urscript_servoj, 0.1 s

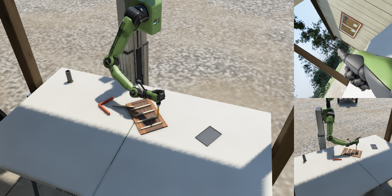R joints -14 37 84 35 127, 483 -316 211, 58 81 13, 81 -59 8, 0, tips 65 95 80, 23 34 63, 5 31 58, -11 30 57. Torso joints 763. Base. Camera 1180 -1316 1197, -50 57 -65, 76 65 -1
servoj([-0.2502, 0.6483, 1.4622, 0.6106, 2.2190])
rq_move(255)
set_thumb([0.065, 0.095, 0.080])
set_index([0.023, 0.034, 0.063])
set_middle([0.005, 0.031, 0.058])
set_ring([-0.011, 0.030, 0.057])
set_torso([0.763])
set_base([0.000, 0.000, 0.0000])

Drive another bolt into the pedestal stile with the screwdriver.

servoj([-0.2452, 0.6510, 1.4521, 0.6208, 2.2290])
set_thumb([0.064, 0.096, 0.080])
set_index([0.022, 0.039, 0.060])
set_middle([0.005, 0.036, 0.056])
set_ring([-0.012, 0.033, 0.052])
set_torso([0.757])
set_base([0.000, 0.000, 0.0001])
